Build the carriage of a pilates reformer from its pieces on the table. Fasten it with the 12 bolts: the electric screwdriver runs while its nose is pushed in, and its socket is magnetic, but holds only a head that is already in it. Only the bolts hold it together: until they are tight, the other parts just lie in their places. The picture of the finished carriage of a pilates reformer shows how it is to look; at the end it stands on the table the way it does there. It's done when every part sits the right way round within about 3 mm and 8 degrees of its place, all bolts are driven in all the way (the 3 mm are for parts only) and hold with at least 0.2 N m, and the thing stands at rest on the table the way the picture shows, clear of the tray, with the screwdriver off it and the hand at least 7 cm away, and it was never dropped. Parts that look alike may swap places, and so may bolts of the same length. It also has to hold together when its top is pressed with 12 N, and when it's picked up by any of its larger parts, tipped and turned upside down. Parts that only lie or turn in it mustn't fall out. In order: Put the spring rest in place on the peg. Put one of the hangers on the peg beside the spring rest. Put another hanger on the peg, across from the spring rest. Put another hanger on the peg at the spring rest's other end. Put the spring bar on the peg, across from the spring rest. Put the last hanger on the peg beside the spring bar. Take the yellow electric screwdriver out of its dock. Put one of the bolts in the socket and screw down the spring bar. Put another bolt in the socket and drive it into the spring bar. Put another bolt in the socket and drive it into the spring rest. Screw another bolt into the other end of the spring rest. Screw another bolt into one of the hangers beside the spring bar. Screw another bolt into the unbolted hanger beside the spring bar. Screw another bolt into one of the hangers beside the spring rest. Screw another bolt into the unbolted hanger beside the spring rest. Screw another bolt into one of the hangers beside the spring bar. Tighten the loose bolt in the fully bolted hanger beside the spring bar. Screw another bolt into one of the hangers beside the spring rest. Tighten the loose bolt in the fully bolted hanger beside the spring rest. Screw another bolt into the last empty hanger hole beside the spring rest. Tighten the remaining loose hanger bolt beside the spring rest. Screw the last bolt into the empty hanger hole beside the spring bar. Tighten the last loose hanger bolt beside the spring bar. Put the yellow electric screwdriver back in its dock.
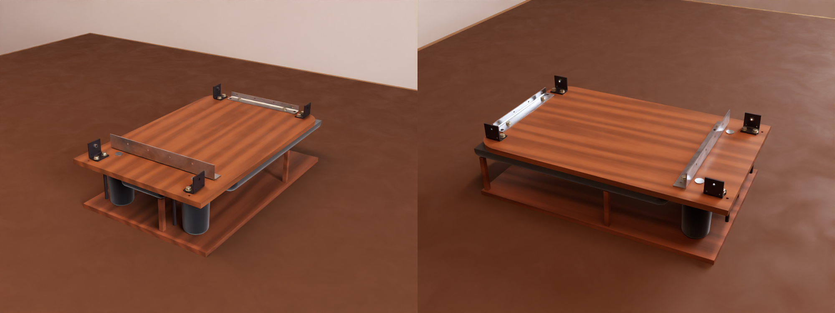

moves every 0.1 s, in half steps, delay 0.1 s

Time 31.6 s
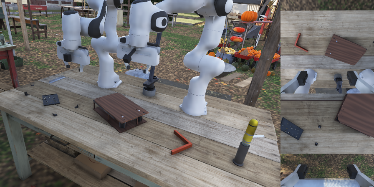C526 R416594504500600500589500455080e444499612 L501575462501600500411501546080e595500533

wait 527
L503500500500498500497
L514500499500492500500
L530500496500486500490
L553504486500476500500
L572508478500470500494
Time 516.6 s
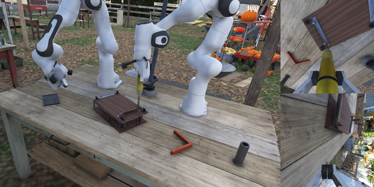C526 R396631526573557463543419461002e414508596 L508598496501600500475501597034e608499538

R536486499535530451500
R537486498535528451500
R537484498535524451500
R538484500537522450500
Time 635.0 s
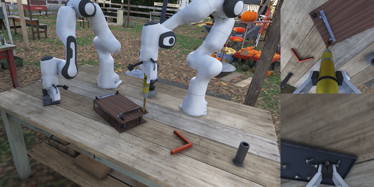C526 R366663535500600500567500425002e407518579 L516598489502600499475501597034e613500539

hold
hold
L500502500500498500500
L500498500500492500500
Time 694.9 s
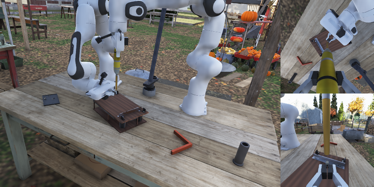C526 R474622496589500455455500411002e427515573 L475568496501600499475501597034e588501532

R500500500
hold
hold
R500500500
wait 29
R500498500500500500509
R504492499
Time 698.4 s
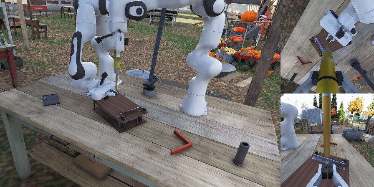C526 R475623496589500455455500411002e427515573 L475568496501600499475501597034e589501532

R509484498500500500509
R509484498500500500509
R502488499500500500509
R499492498
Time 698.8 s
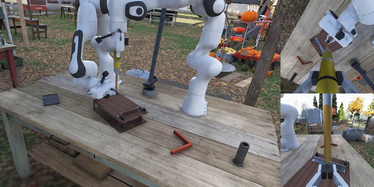C526 R476620495589500454454500411002e428513574 L475568496501600499475501597034e588501532

R499492498500500500509
R500492500
R500492500499500498509
hold
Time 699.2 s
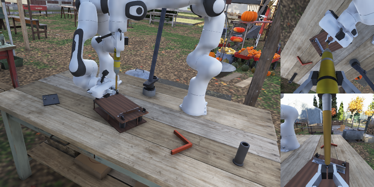C526 R476619495589500454454500411003e429513576 L475567496501600499475501597034e589501532

hold
hold
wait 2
R500498500500500500490
R497502500
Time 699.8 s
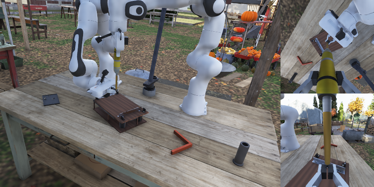C526 R476618495589500454454500411003e429513575 L475567496501600499475501597034e588501532

R496506501
hold
R498500501
R500496500
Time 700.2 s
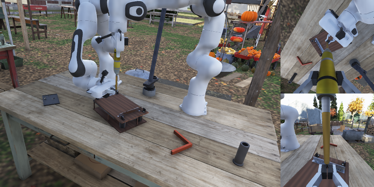C526 R475619495589500454454500411002e428513575 L475568496501600499475501597034e588501532

R500494500
R500494500
R500492500
R500490500
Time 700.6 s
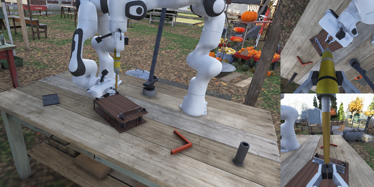C526 R475618495589500454454500411002e429513576 L475567496501600500475501597034e589501532

R500488500
hold
hold
hold
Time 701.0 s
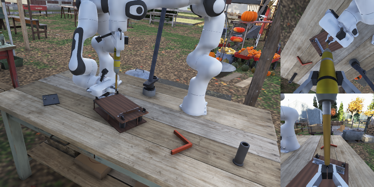C526 R475617495589500454454500411002e429512577 L475567496501600499475501597034e589501532

R502498499
R500500500
R500502500
R500502500
hold
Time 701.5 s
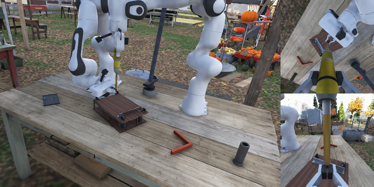C526 R475618495589500454454500411002e429512576 L475567496501600499475501597034e589501532

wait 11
R500500500500500500514
R500500500500500500508
hold
hold
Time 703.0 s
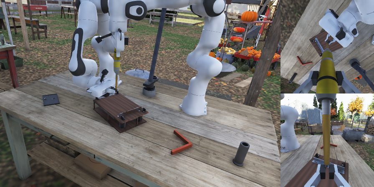C526 R475618495589500454454500411016e429512576 L475568496501600500475501597034e588501532

hold
R498502501500500500497
hold
hold
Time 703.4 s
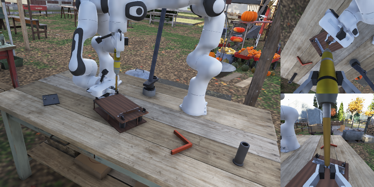C526 R475618495589500455455499411010e429512576 L475568496501600499475501597034e589501532

R498500501
R491502505
R479504509
R470508514
R469512515
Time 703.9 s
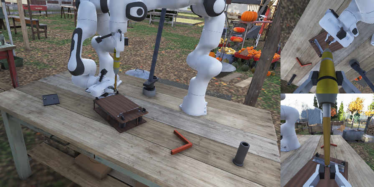C526 R473618497589500455455499411004e428512576 L475568496500600500475500597034e589500532

R483508511500500500505
hold
hold
hold
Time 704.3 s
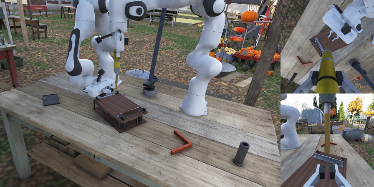C526 R469619498589500454454499411009e427512576 L475568496501600499475501597034e589501532

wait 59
R496500501
R482500507503500503500
R466500515507500512500
R450502525514500527500
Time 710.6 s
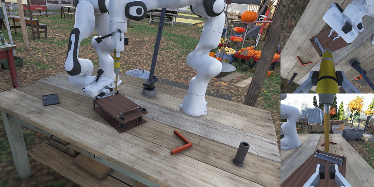C526 R467620499589502454454500411009e426512577 L475568496501600499475501597034e588501532

R440506531520500540500 L500498503
R426512536525500547500 L499500508
R417516541526500548500 L498504517
R413516542526500548500 L497508525
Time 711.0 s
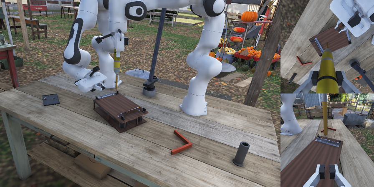C526 R451622507582538458454500411009e433504592 L475568498501600499475501597034e589501532

R412516540528500547500 L498510535
R407516541526502545500 L498510545
R406518543525502544500 L497510554
R406520543524502542500 L496512562
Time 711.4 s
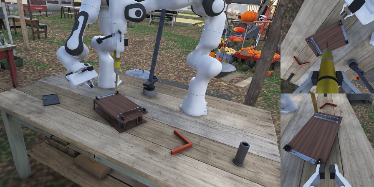C526 R434625515567565465453502412009e436502600 L474571505501600499475501597034e589500534

R406522543524502540500 L496514568
R404522544523504538500 L496516568
R402522544522506536504 L494518566
R402520544520506535500 L495520563
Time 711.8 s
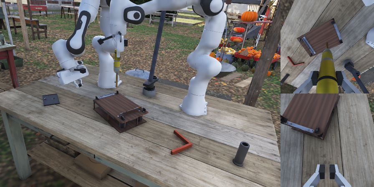C526 R414629524546586477450503413009e437501603 L473574519501600499475501597034e590500536

R402520544521506532500 L496524565
R400524545520508531500 L498526564
R400528545517508527500 L496528562
R404528547516508526500 L496534549
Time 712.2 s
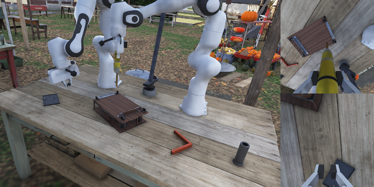C526 R393634533525596487445503416013e433501603 L472580533501600499475501597034e589500537

R406528545514510524500 L497538541
R403532545512512521503 L497538528
R401538546511514520500 L499534518
R401546549510516515495 L499526506
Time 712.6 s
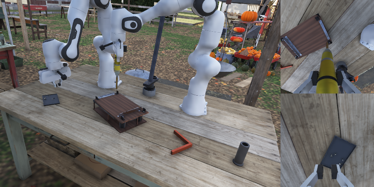C526 R372640542509600495438502421016e426503599 L471588541501600499476501597034e586501538

R407552544507516512500 L501516502
R426562536505516509500 L502506499
R449564523502514506500
R476556512501508504500
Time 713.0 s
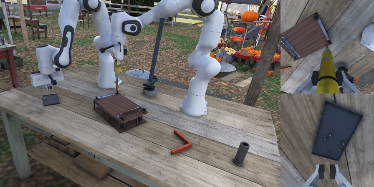C526 R355651550501600499430501429011e413509592 L472591541501600499476501597034e585501538

R491542502
R502522499
hold
hold
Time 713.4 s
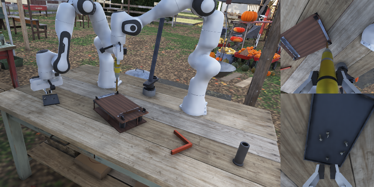C526 R353658551500600500428500430011e407515587 L472591541501600499476501597034e585501538

hold
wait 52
R500502500 L500500500
R500510500 L503506500
R500520500500502500500 L504512502
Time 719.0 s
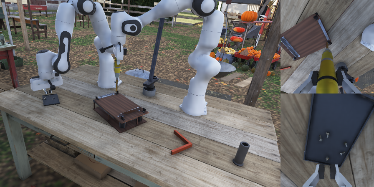C526 R353659551500600500428499430011e406515586 L472592541501600499476501597034e585501537

R500522500 L504512502
R500518497 L501508502
R500510497500500500500 L500506500
R500508500 L500504500
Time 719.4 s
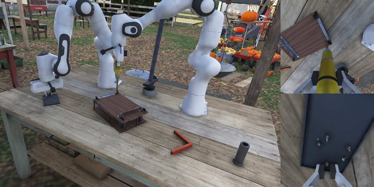C526 R353663551500600500428500431011e404517584 L472594542501600499476501597034e584501537

hold
L498500501
hold
hold
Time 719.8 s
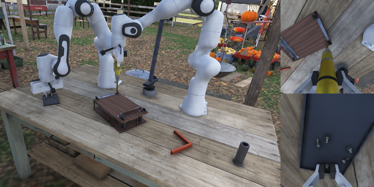C526 R353663551500600500428500431011e404518584 L472595542501600499476501597034e584501537

L500500500
hold
L502500499
L502500499
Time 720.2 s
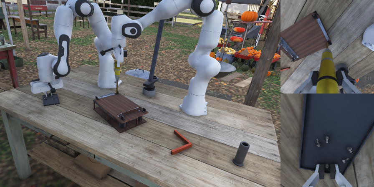C526 R353663551500600500428500431011e404518584 L472595542501600499476501597034e584501537

hold
L500500500
hold
hold
hold
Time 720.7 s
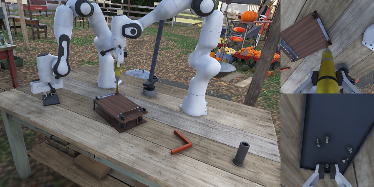C526 R353663551500600500428500431011e404518584 L472596542501600499476501597034e584501537

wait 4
L502500499
hold
L502500499
L500500500
hold
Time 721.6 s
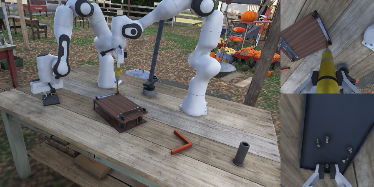C526 R353663551500600500428500431011e404518584 L472596541501600499476501597034e584501537

L500500500
L499500498
hold
hold
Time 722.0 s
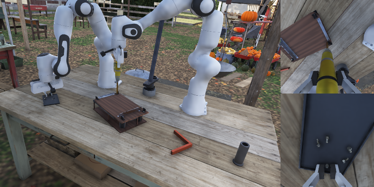C526 R353663551500600500428500431011e404518584 L472597541501600499476501597034e584502537

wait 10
L500500500
hold
L500504500
L500508500
L500510500
